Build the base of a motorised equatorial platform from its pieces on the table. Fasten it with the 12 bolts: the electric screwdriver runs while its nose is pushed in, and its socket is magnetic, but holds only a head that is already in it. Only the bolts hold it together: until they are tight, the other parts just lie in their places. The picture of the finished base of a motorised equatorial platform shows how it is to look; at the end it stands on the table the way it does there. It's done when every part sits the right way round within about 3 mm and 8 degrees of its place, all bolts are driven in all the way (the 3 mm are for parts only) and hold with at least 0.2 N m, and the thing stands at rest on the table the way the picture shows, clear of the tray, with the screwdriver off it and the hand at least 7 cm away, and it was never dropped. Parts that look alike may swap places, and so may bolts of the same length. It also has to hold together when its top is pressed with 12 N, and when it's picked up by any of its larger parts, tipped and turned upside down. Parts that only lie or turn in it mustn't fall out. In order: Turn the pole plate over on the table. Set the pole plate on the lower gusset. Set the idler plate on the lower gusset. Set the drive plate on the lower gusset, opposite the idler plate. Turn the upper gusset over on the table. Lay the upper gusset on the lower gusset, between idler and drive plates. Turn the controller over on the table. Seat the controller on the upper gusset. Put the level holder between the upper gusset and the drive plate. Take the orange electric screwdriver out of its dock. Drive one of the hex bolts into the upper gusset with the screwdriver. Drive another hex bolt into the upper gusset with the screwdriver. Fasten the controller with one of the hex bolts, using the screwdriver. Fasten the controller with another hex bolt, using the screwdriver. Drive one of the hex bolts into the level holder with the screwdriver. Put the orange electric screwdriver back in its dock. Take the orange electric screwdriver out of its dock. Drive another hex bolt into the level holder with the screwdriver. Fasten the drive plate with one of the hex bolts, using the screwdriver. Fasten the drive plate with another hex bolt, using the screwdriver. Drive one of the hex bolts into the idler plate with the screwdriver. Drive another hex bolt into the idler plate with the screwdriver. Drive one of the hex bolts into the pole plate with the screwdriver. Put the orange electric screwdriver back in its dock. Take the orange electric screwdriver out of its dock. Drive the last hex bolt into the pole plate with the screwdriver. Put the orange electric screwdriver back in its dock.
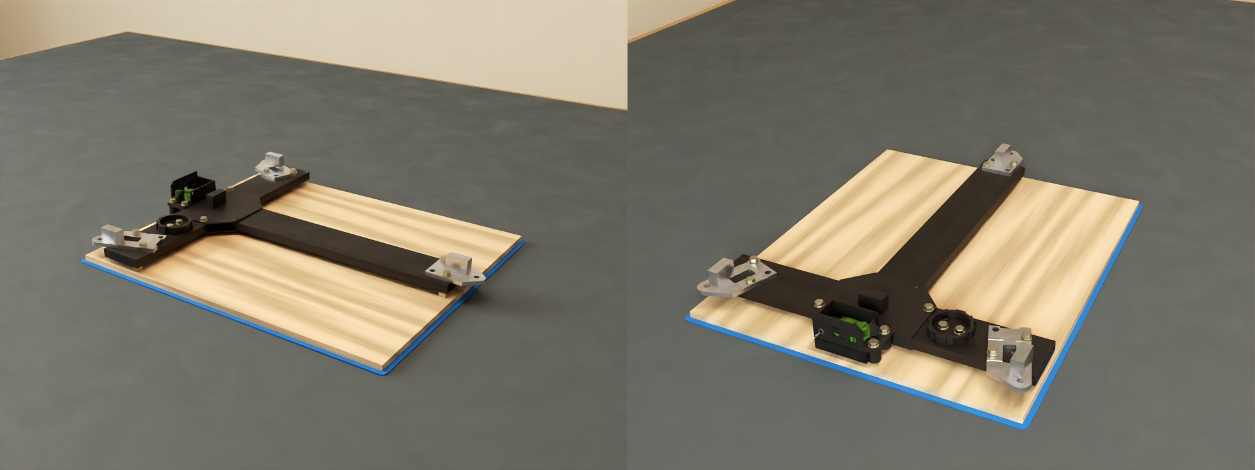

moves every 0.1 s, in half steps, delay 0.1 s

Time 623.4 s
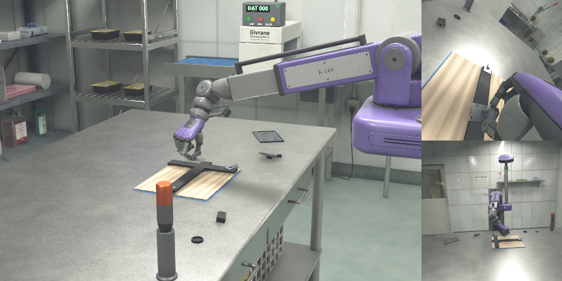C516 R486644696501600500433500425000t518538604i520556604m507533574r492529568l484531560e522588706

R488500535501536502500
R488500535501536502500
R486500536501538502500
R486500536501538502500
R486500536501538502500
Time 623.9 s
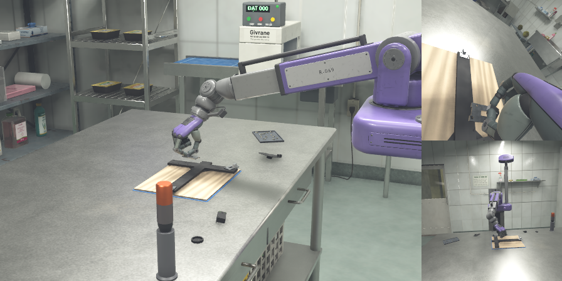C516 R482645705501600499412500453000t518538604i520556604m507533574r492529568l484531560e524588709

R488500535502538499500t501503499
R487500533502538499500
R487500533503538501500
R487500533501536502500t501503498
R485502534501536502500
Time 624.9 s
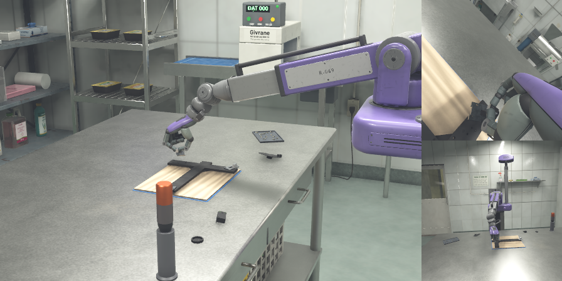C516 R473647724500600499402501522000t519537604i520556604m507533574r492529568l484531560e521590709

R493516523500530500500
R496518515503522501500
R499520507503512501500
R501522502
R500514500
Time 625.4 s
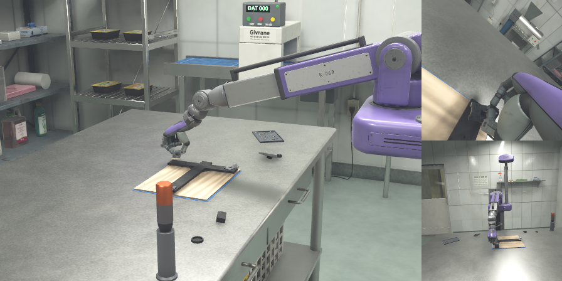C516 R471652729500600500410500544000t518537604i520556604m507533574r492529568l484531560e518595708

hold
hold
hold
R503498501
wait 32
R502500499497498499500
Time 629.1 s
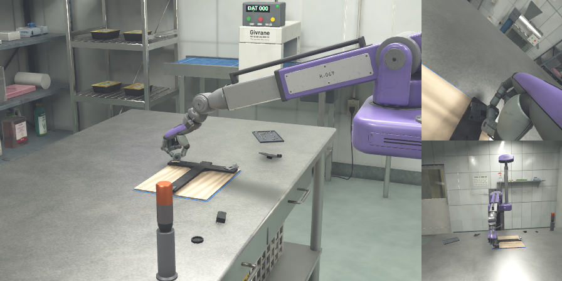C516 R471654729500600500410500544000t518537604i520556604m507533574r492529568l484531560e518596708

R503502496
R503502496498498501500
R501502497
R500502500
hold
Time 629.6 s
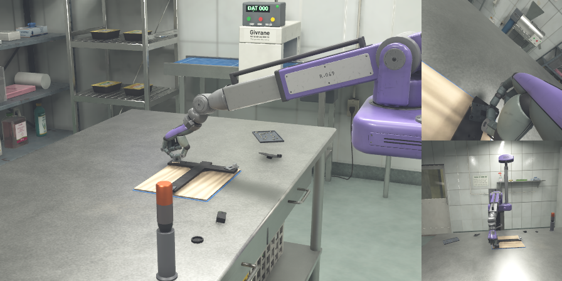C516 R471655729500600499410501543000t518537604i520556604m507533574r492529568l484531560e518597709

R501500502
hold
R501502502
hold
hold
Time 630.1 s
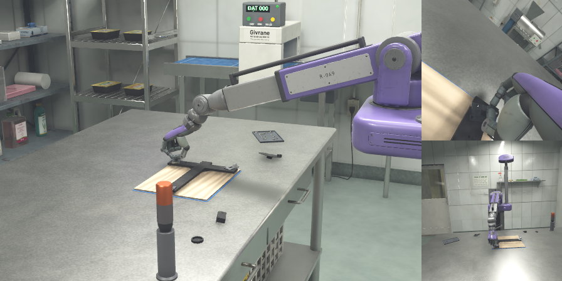C516 R471655729500600499409501543000t518538604i520556604m507533574r492529568l484531560e518598709

R502502499
hold
hold
hold
hold
hold
hold
hold
hold
hold
Rt500502499
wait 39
Rt500501500i500499499r500500499l500500501
Rt500499500i500501500r500500501l500500499
Rr500500499l501500500
Rt500499500r500500499l501500500
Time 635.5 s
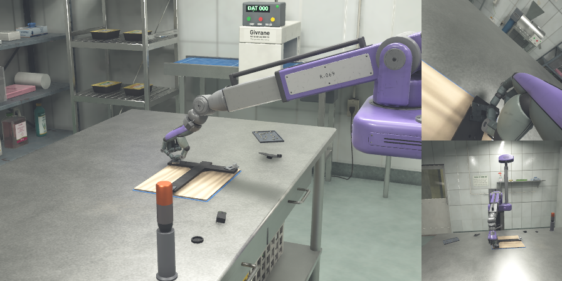C516 R471656729500600499410501543000t518537604i520557603m507533574r492529568l483531560e518598709

Rt500499500i500501500
Rt500497501i500502501
Rt500493501i499507502m500500503r500500502l500500502
Rt499492501m500502507r499501504l499501505
Rt499493501i499504500m500503508r499502505l499500505
Rt499495501m500503508r499502505l500499506
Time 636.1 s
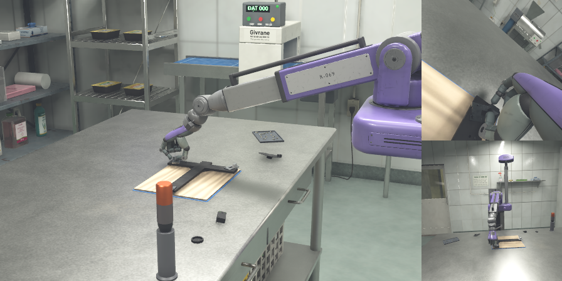C516 R471656729500600499410501543004t518530604i519564605m507534579r492530571l483531562e518598709

Rr500501503l500500505
R503498501t500498500m500501504r500501503
R503492501t500499500r500500502l500501503
R504484500t500500499r500500502
R504474498t500503500l500501502
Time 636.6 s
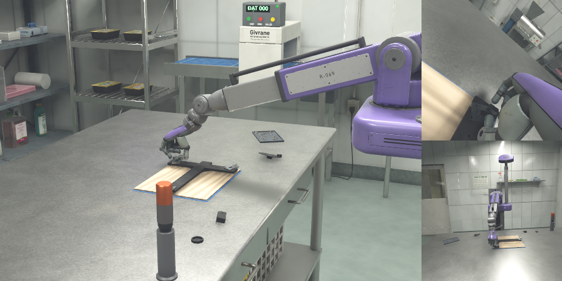C516 R471655729500600499410501543008t517527604i519564605m507536587r491531577l482531568e518597709

R502468499t500505499l500501502
R500476500
Rt500502500
hold
R502498499t500500501
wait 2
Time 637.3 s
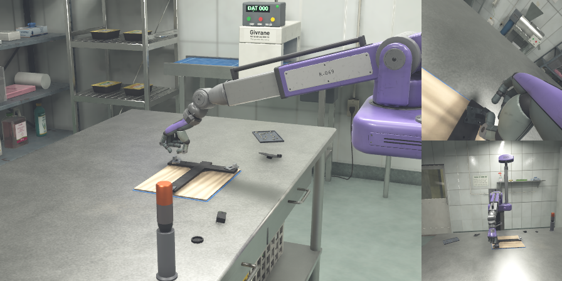C516 R471650729500600499410501543004t517532604i519564605m507536587r491531578l482532570e518593709

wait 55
R503492501
R501484502
R501476502
R500472500
R500470500
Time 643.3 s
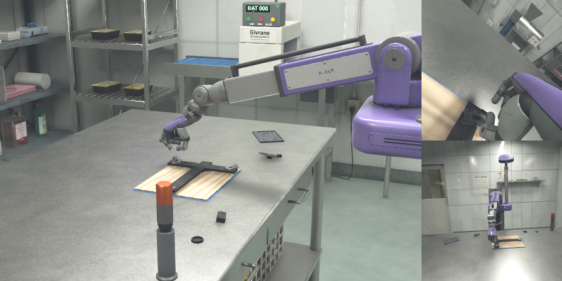C516 R471647729500600499410501543004t517532604i519564605m507536587r491531578l482532570e519591709

R502474499
R503484501
R503492501
hold
hold
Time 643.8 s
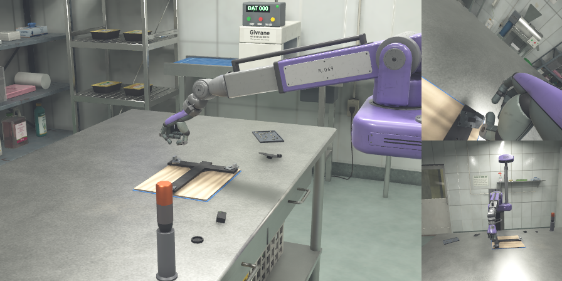C516 R471642729500600499410501543004t517532604i519564605m507536587r491531578l482532570e519586709

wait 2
B499499500
B492493500
B480484500
B470476499
B462470499
B458466499
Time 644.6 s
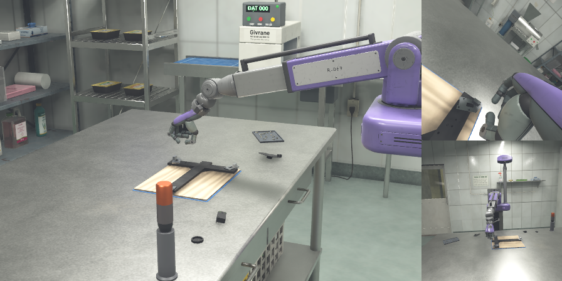C516 R481642732500600499410501543004t517532604i519564605m507536587r491531578l482532570e529586712

B458466499
B461469499
B468475500
B478482500
B490492500
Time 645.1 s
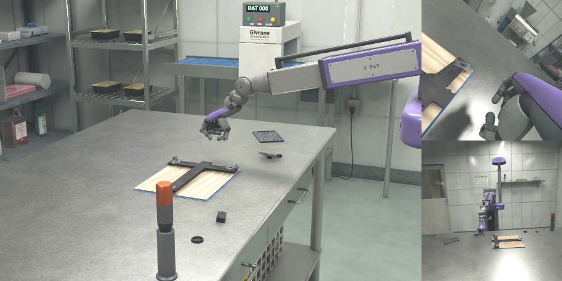C516 R507642740500600499410500543004t517532604i519564605m507536587r491531578l482532570e555586720

hold
hold
hold
hold
hold
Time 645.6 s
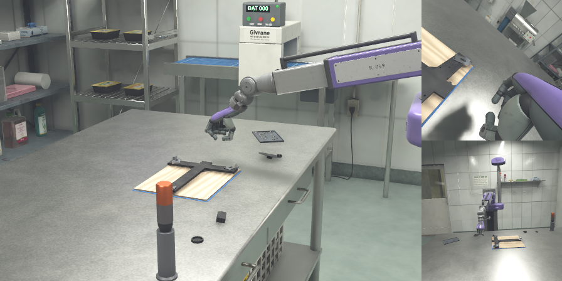C516 R510642741500600499410501543004t517532604i519564605m507536587r491531578l482532570e558586720

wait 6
Rt500499501i499501502
Rt501494507i498508509
Rt503481515i497522515
Rt501470516i498529512
Rt497467510i499529504
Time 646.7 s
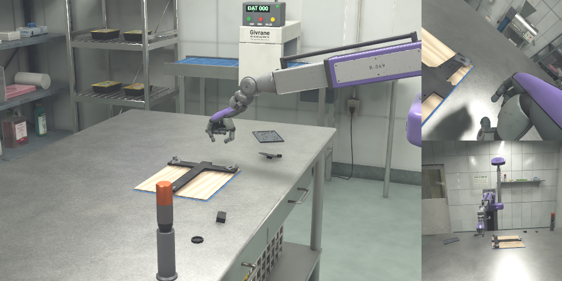C516 R510642741500600499410501543024t519519616i516580618m507536587r491531578l482532570e558586720

Rt497477503i500518499
Rt498488500
hold
Rt499498500
hold
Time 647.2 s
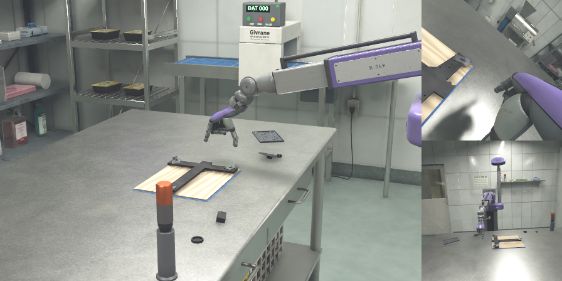C516 R510642741500600499410501543065t515490622i515603619m507536587r491531578l482532570e558586720

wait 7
R504492503t500504500i500497501
R509480505t500507500i500494502
R517474507500494500500t500510500i500492502
R525482510500484500500t500510500i500491502
R536492514500476500500t500511500i500491502
R544498519500470500500t500511500
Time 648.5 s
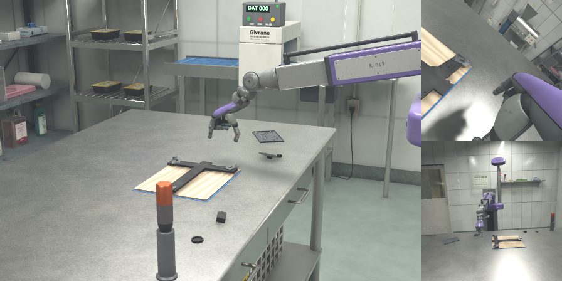C516 R513639743500600499407501538051t515500622i515595621m507536587r491531578l482532570e561583723

R548502522500466500500t500510500i500494501
R551504522500464500500t500508500i500493501
R551504522500464500500t500506500i500491501
R551504520500464500500t500504500i500490500
R551504520500464500500t500504500i500490500
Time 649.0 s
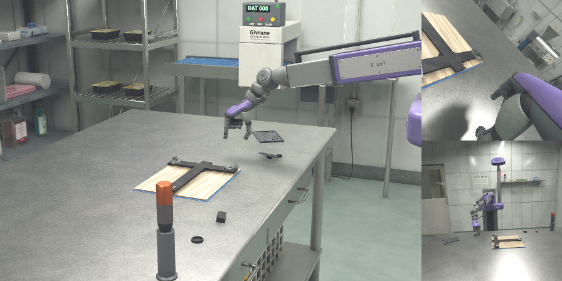C516 R525639748500600499400500508031t515514622i515583623m507536587r491531578l482532570e572584734

R550504521500464500500t500505500i500492500
R549506519499464498500t500506500i500492500
R549506519499464498500t500507500i500493500
R549504519500464500500t500506500i500493499
R550504521500464500500t500508500i500494499
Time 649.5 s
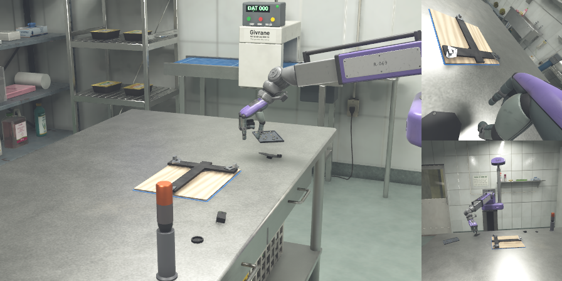C516 R538641753500600499403500474016t515522622i515569623m507536587r491531578l482532570e581585746

R550504521499466498500t500504500
R551506522501464497500t500505500i500500501
R545508521502466499500t500504500
R539510517500470500500i500501500
R533512513499476498500t500505499i500498500
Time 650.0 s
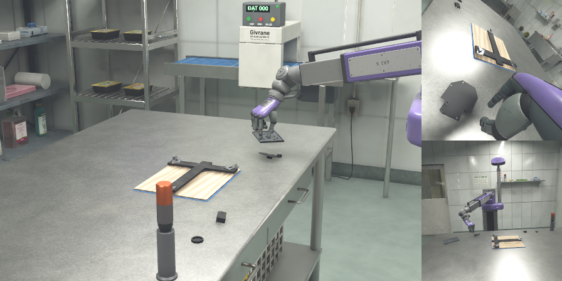C516 R551643758499600500417500444006t515530622i516565623m507536587r491531578l482532570e588587758

R525516510499486498500t501513496i502489498m500499497r500499497l501500498
R516514506499494498500t502521491i503479494m500498496r500499496l501499497
R508506503t499496501i499502500m499500501r500500501l500501501
Rr500500502
Ri499509502m500501502l500501502
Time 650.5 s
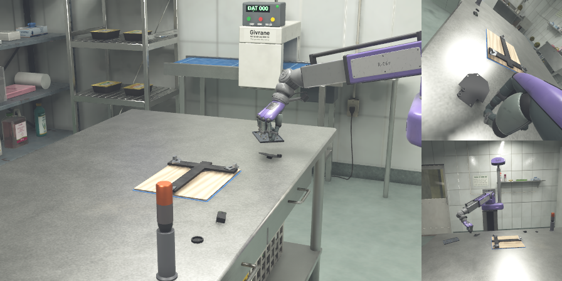C516 R557646761500600499425500434000t516542619i517554620m506535585r491531576l482531568e590590763

Rl500500501
Rt500499500l500500501
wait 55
R500496496502500499500
R496488491
R493484486504498494500
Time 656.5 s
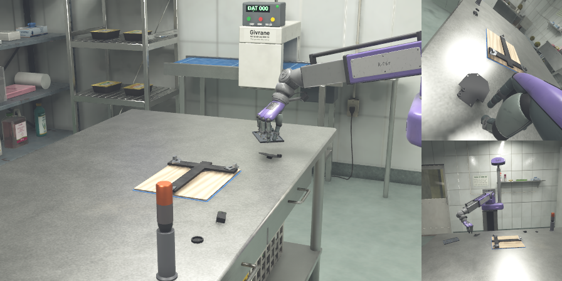C516 R557646761501600500424500435002t515532622i516563622m506536587r491531579l482532570e589590762

R491488480507498483500
R485494474513498476500
R483496468516496473500
R484496466519498469500
R482498467519498471500
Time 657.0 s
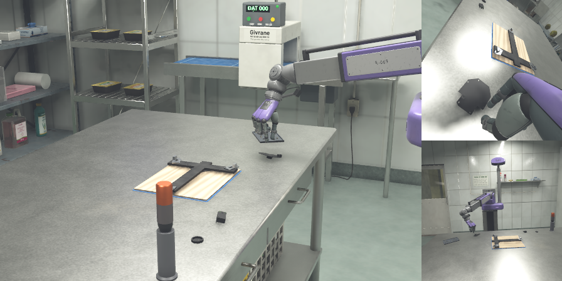C516 R554644755516598509427518434003t515532622i516563622m506536587r491531579l482532570e580584754

R482500467522498472500
R485500467523500474500
R484502466525500473500
R485504465526498475500
R486504467527498478500
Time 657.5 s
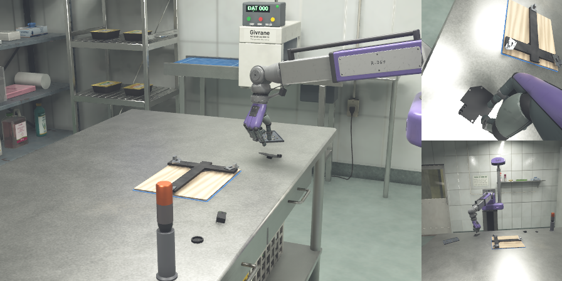C516 R550644747541587528437550440003t515532622i516563622m506536587r491531579l482532570e564582737

R487504468528500480500
R487508468525500482500
R490512474520498486500
R493516481514498491500
R497520488
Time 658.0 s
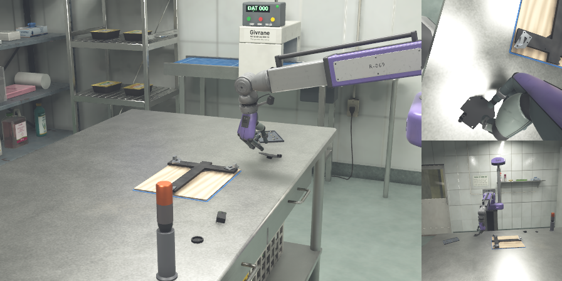C516 R547646740555569547448572454003t515532622i516563622m506536587r491531579l482532570e553585720

R499518494
R502510499
hold
hold
hold
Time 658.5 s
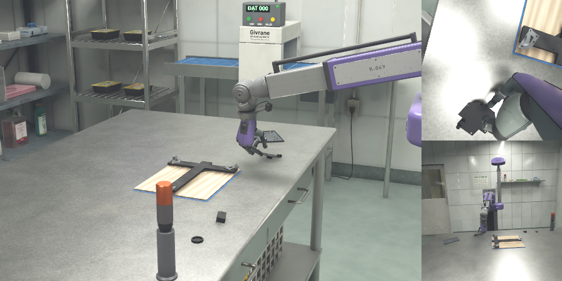C516 R547649738556567549450574456003t515532622i516563622m506536587r491531579l482532570e551589717

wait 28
R500502500
R500510500
R501516502
R504514503
R506508504
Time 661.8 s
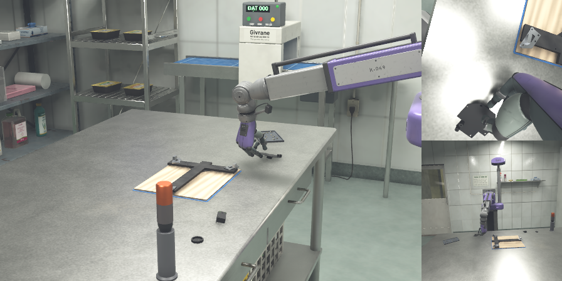C516 R546651738556567549450574456003t515532622i516563622m506536587r491531579l482532570e551591717

R509504505
R511500508
R511498508
R510498506
hold
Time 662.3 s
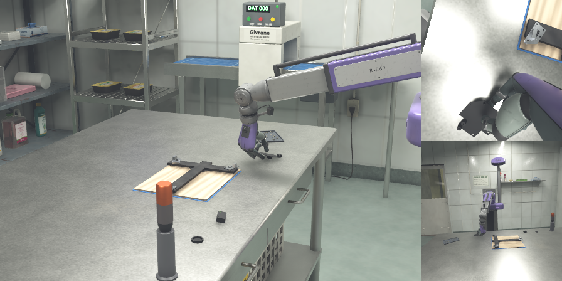C516 R548653740556567549450574456003t515532622i516563622m506536587r491531579l482532570e553592719

hold
hold
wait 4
Rt500501500i500499500
Rt500505500i500496499
Ri500495499
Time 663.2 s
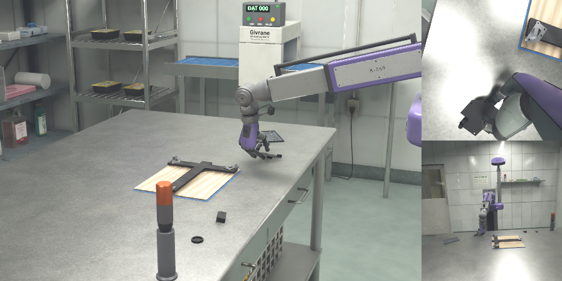C516 R549653740556567549450574456002t515532622i516563622m506536587r491531579l482532570e553592719

Rt500504500
Rt500504500i500503500
Rt500504500i500501500
Rt500504500i500503501
Rt500504500i499504501
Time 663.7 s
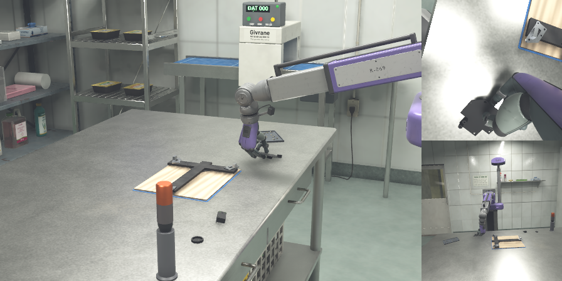C516 R549653740556567549450574456000t515539622i516561622m506536587r491531579l482532570e553592719

Rt500505500i500502501
Ri500498500
Ri501496499
Ri500495499
hold
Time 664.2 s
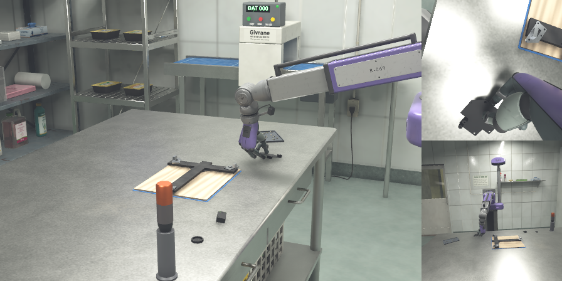C516 R549653740556567549450574456000t515540623i516562622m506537587r491531579l482532570e553592719

Ri499503501
Ri500503501
Ri500499500
Ri501496499
Ri501495499
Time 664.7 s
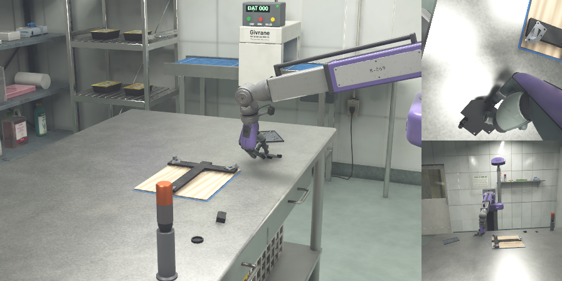C516 R549653740556567549450574456000t515540623i516562622m506537587r491531579l482532570e553592719

hold
Ri499504501
Rt500507497i499505501r500500499
Rt501511495i500499500m500498497r500499497l501500498
Rt501516494i501490498m500498496r500499496l501499496
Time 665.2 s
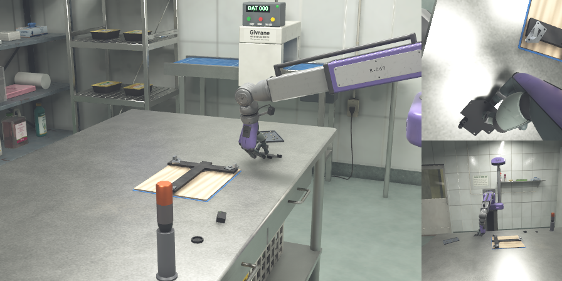C516 R549653740556567549450574456000t516541623i516562622m506537587r491531579l482532570e553592719

Rt500515495m500498496r500499496l502499496
Rt500515495m500498496r500499496l502499496
Rt500516494i501492498m500498496r500499496l501499496
Rr500499496l501499496
Rt500515494m501498496r500499496l501499496
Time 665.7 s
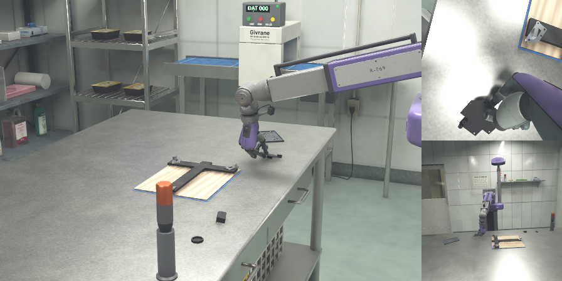C516 R549653740556567549450574456000t516545622i516559622m506538585r492529573l484531564e553592719

Rr500499496l501500497
R501498502m501498496r500499496l500500498
R503482501499500503500r500499496l500500498
R503460501495500504500m500498496r500500496
R503458501490500511500l500501499
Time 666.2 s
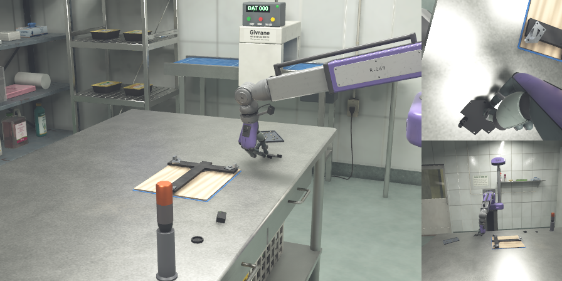C516 R549651740556567549450574456000t517545622i516559622m506538584r492528568l484530559e554591719

R504470503484500518500t499516494i501492498m500498496r500500497l500501499
R506476504480500523500r500500497
R507478506475500527500m501498496
R507478506474500530500r500501498
R507478506474502530500t500514493
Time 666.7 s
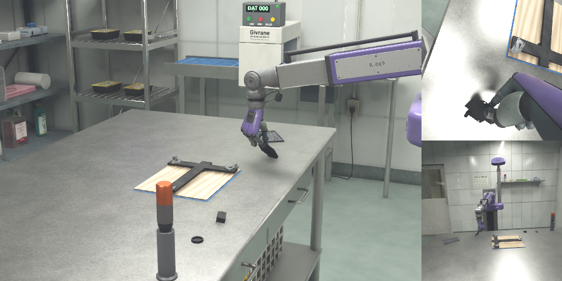C516 R549644740543582537438557446000t517547623i516557621m506538582r492528565l483531557e563582726

R507480506474502530500m500499496r500501498
R507484506474500530500
R507488506474500530500
R507492506473500528500m501499496
R507494506473500528500
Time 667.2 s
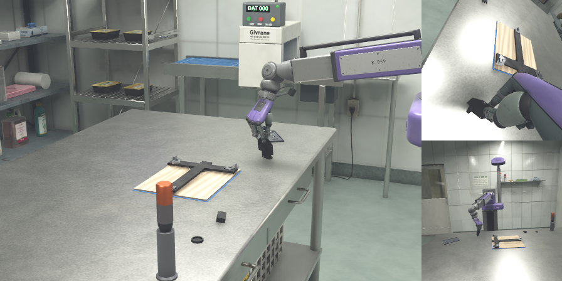C516 R549640741518597516427524436000t517547622i516557621m506538581r492529564l483531556e577580737

R507496506474500530500t499514493m501499496
R509498505474500530500
R509500505474500530500m500499496
R507502506474500530500
R507502506473500528500
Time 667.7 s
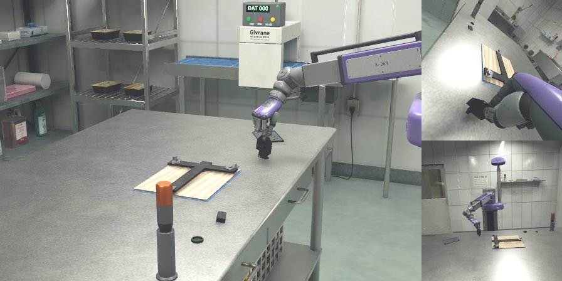C516 R550639741490599492425487435000t517548622i516557621m506538580r492529564l483531556e589587748

R507502506473500528500
R507504506474500530500
R506504504474500530500
R506506504473500528500
R506506504477500526500
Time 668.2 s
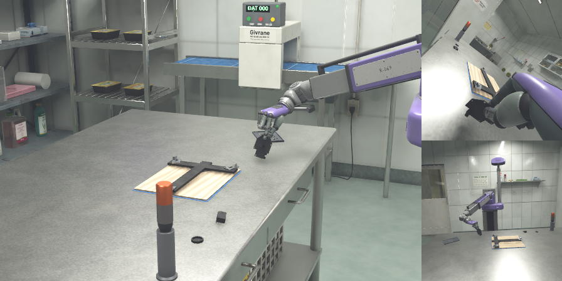C516 R551640742464588469433453442000t517548622i516558621m506538579r492529564l483531556e598600757

R506504504480500523500
R506504504485500516500
R510506506493500508500
R513506509497500504500
R514506511
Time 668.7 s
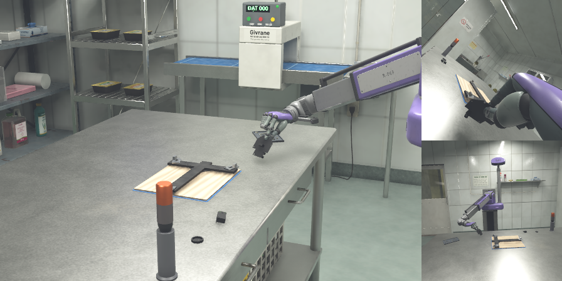C516 R552641743450575456444434451000t516548622i516558621m506538579r492529564l483531556e602612762

R512508512
R512508512t500514493
R514508511
R514510511t500512494i501493498
R509506505t500505498i500497499m500499499r500500499
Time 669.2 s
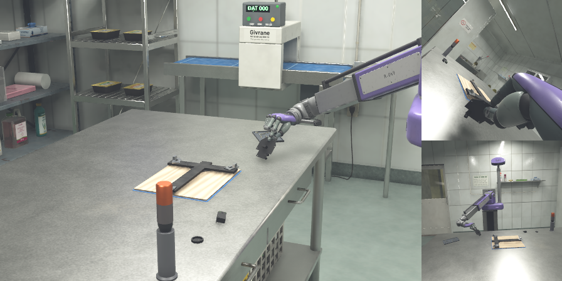C516 R555643746449574456444433451000t516548622i516558621m506538579r492529564l483531556e605614765

R501498497t500499500i500499500m500500501r500500501
R497494493i500499500m501500500r499500500
R495492494t500499500i500499500m500500499r500500499
R499496498i500501500m500500499r500500499
R504502503t500498499i500502500
